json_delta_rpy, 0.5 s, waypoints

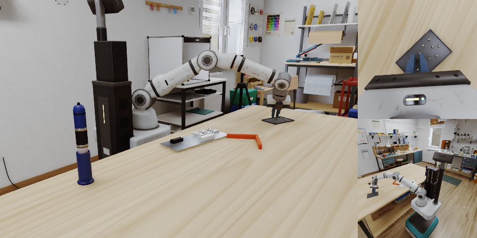R 462 -580 794, 43 25 -87, 49 -87 0, 11. Base. Camera -979 -1077 1147, 75 61 -25, 63 -78 0

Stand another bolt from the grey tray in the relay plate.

{"arm": {"position": {"x": -1.1, "y": 0.0, "z": -15.2}, "rotation": {"roll": -0.1, "pitch": -0.1, "yaw": 2.8}}, "base": {"forward": 0.1, "left": 0.0, "turn_left": 0.0}}
